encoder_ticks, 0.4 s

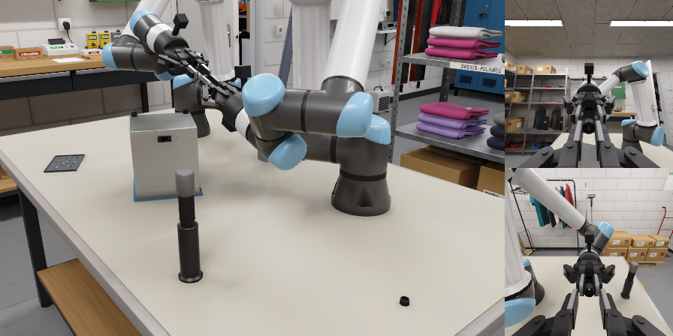R joints 33 13 114 182 38 152, 379 169 1103, 0 94 -34, 100 0 0, 28. L joints -31 8 124 7 36 -30, 379 226 1081, 0 -94 34, -100 0 0, 16. Camera 964 1124 1275, -58 -74 -35, -79 62 0
2419,2196,3342,4122,2476,3774,28,1700,2142,3462,2126,2456,1707,16

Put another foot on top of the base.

2429,2210,3331,4135,2485,3785,28,1700,2142,3462,2126,2456,1707,0
